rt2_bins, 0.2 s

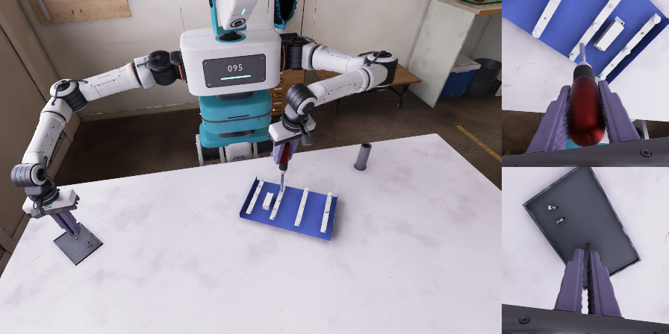R 396 -601 34, 0 0 -100, 6 -100 0, 7. L 360 113 194, -26 -7 -96, 28 -96 0, 35. Base. Camera 1037 -87 801, -73 10 -68, 17 98 -4

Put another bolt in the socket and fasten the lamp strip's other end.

0 127 127 123 128 128 123 239 129 128 126 128 128 128 206 128 128 128
